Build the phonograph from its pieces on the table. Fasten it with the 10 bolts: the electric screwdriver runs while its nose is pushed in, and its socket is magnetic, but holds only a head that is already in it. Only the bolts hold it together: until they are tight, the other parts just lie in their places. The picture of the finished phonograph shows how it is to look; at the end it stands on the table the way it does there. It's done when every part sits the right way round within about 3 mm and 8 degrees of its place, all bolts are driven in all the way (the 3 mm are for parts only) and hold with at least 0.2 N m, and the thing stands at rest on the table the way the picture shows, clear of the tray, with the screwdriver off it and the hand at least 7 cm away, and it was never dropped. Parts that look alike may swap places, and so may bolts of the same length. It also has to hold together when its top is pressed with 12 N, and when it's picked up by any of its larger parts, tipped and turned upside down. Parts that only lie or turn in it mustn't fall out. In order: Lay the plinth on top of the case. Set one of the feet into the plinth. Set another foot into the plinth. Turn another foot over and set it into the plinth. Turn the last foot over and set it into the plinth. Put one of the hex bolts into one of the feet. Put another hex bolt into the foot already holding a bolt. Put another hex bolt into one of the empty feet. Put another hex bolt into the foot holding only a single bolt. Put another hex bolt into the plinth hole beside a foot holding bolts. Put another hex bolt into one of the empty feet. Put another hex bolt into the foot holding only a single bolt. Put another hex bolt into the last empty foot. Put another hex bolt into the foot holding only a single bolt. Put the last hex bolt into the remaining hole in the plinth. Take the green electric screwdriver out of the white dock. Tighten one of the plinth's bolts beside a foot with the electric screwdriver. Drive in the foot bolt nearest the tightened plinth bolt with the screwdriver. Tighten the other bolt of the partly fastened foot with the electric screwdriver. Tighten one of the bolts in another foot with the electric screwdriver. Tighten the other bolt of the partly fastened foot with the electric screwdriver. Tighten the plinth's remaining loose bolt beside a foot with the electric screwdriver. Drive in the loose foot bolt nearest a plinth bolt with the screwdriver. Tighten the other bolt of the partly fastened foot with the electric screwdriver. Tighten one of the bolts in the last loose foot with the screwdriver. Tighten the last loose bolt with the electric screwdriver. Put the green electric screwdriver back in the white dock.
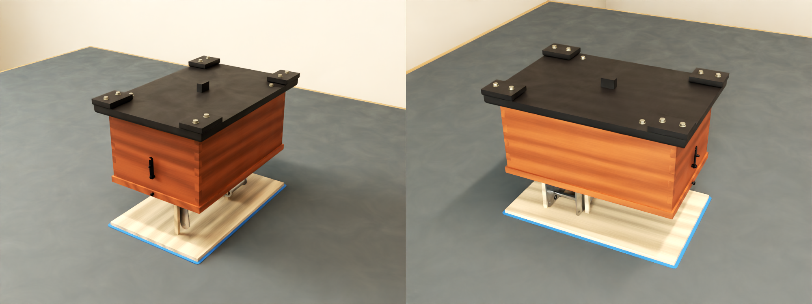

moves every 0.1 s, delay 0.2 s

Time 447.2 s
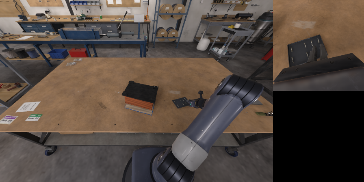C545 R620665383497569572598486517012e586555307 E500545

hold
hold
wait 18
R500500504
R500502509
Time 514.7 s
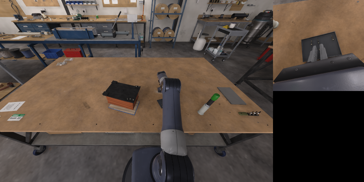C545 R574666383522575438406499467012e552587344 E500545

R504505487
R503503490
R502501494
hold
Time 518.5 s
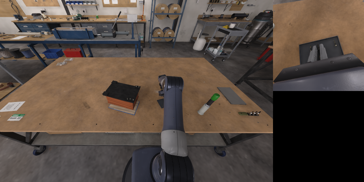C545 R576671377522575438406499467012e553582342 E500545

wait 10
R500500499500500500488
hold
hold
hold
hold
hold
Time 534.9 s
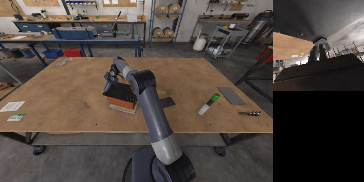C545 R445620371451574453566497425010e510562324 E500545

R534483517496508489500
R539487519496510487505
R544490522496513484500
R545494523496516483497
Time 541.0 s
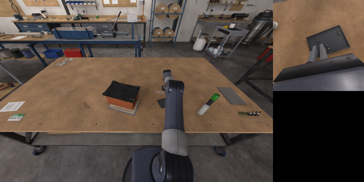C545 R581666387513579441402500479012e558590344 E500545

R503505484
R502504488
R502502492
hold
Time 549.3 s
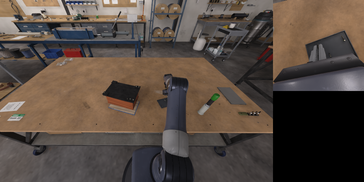C545 R583671379513579441402500479006e560583341 E500545

R493481504501499502500
R487475508501498504500
R481471511502497506500
R475467512503496508500
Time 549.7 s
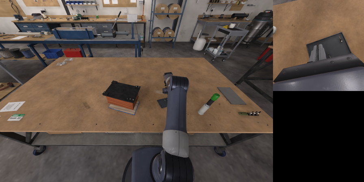C545 R581666380512580441402499478006e559581340 E500545

R471465513503494510500
R468464513503493511500
R466464513504492511500
R464465514505490512500
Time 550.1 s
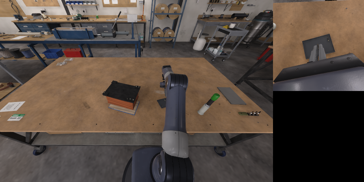C545 R571652386507583445405489471006e554575339 E500545

R462467514506489513500
R461469513507488513500
R461470511508487513500
R459471510509486513500
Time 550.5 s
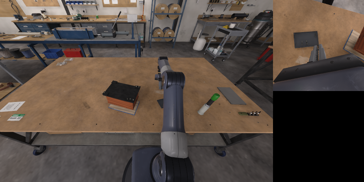C545 R555637392499588452414475456006e548571337 E500545

R459472508509486513500
R458472504508484514500
R458473501507483514500
R456474498507482515500
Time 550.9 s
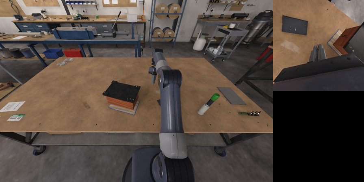C545 R537624397490592463432467435006e542566334 E500545

R456477495506482515500
R454479491505480515500
R454481487505480515500
R454483483504479515500
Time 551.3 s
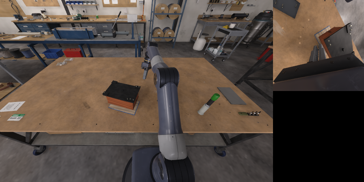C545 R517613397479593468461462416006e536562331 E500545

R454485480503478516500
R455489478502477516500
R457494476501477516500
R458498476501479517500
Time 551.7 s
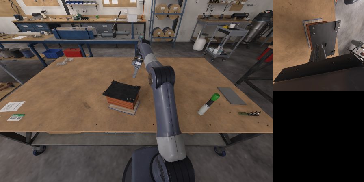C545 R496606390469589465498463407006e530558327 E500545

R456501476502480518500
R456506477503482517500
R455510478504484517500
R456514480505486517500
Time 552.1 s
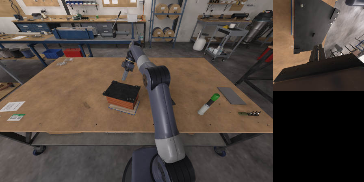C545 R477605380461581456538470412006e523557325 E500545

R460517482505489516500
R468520485504492514500
R477520488503495510500
R484518492502497507500
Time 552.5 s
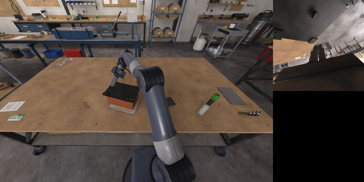C545 R457611372452573451562489422006e517557322 E500545

R491514495502498504500
R497509497
R500505498
hold
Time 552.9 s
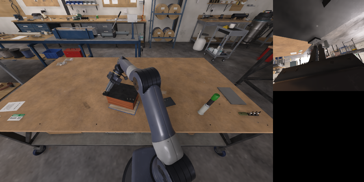C545 R449619368447569451567499426006e514558322 E500545

hold
hold
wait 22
R501501500
R501503500
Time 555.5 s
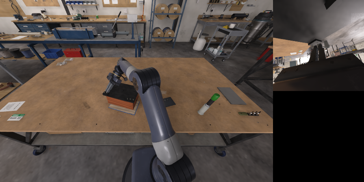C545 R449621368447569451567499426006e514558322 E500545

R501504500
R501503499
R501503499
R501503499
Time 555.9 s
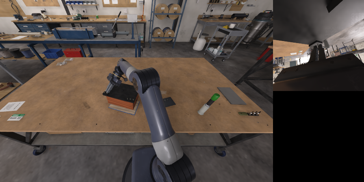C545 R449622368447569451567499426006e514559323 E500545

hold
hold
hold
hold
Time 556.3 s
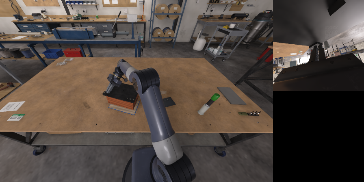C545 R449624368447569451567499426006e514559323 E500545

hold
hold
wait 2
R501499499500500500515
R501499499500500500505
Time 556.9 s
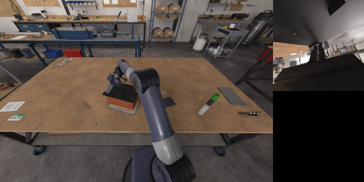C545 R449623368447569451567499426006e514559323 E500545

hold
hold
hold
hold
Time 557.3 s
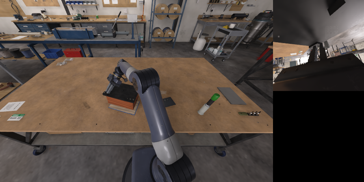C545 R449624368447569451567499426011e513559323 E500545

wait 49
R501498499
R502496500
R503492501
R506488502500501499500
R510483504499502498500
R517477507497503495500
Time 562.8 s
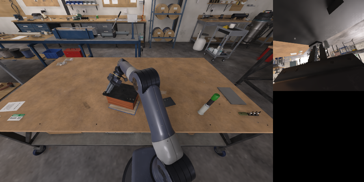C545 R449622369447569451567499426011e514559323 E500545

R524473510496504492500
R531475513495507488500
R538477517495511485504
R539482520496515483500
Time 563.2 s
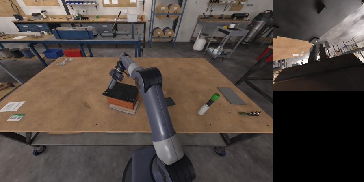C545 R456613372450571451563491423011e517558323 E500545

R541486524496518482497
R539493526498521483500
R539499527499523483500
R542503527499524483500
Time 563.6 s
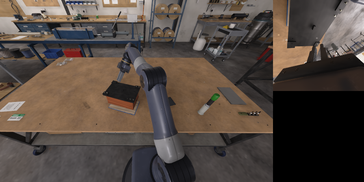C545 R473605381459579455540472413012e522560326 E500545

R543509526498525484500
R544514523497525484500
R544518519496523484500
R544522515495522484500
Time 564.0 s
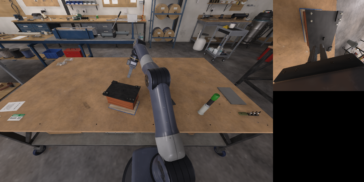C545 R491607393466588467498464407012e528562330 E500545

R543524510494521485500
R544528506493520485500
R542529503492518485500
R541531499492516485500
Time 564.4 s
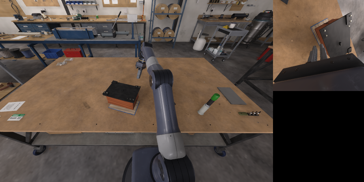C545 R510616401477592470457462418012e533567334 E500545

R542533494491515485500
R542533489490514486500
R540533486490513486500
R539534482490512486500
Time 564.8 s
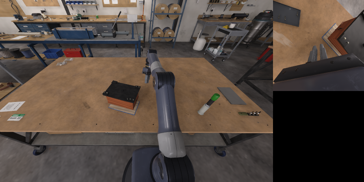C545 R528630401489592462430466437012e539573338 E500545

R536533480490510487500
R535534478489509487500
R531532478489508488500
R528532478490507489500
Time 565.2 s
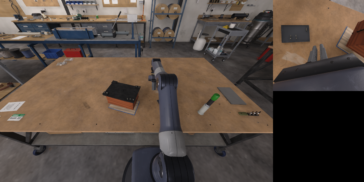C545 R546646394499586449414474457012e544577341 E500545

R523528481493505491500
R517523485495503494500
R512518489497501496500
R507511495499500497500
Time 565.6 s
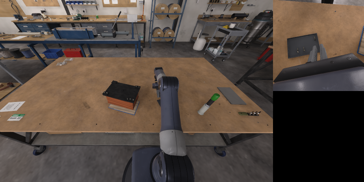C545 R558660385506577437406483470012e548583343 E500545

R503506498
R501502500500500500500
hold
R500499499
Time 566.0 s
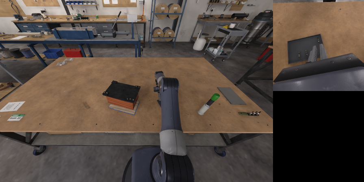C545 R561666382509575434405486471012e549586344 E500545

hold
hold
hold
hold
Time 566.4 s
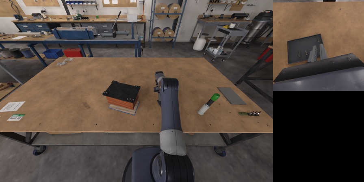C545 R561666382509575434405486471012e549586344 E500545

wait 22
R501500497
R502501493
R503502488
R503504482
R502504481
R502503485
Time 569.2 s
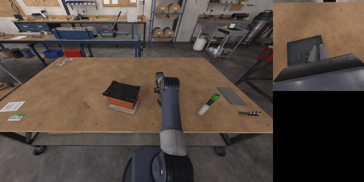C545 R562667379509575434405486471012e550584343 E500545

R502501490
hold
R500500499
hold
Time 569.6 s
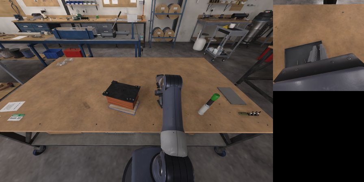C545 R563668373509575434405486471012e550578341 E500545

hold
hold
R500499499
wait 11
R500501499
R500502499
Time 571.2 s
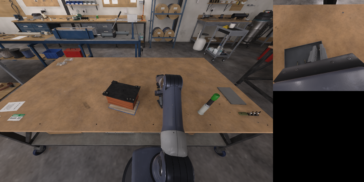C545 R563668373509575434405486471012e550578341 E500545

R500503499
R500503499
R500503499
R500503499
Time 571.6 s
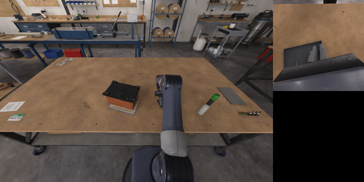C545 R563670373509575434405486471012e550579341 E500545

R500503499
R500503499
R500499499
hold
hold
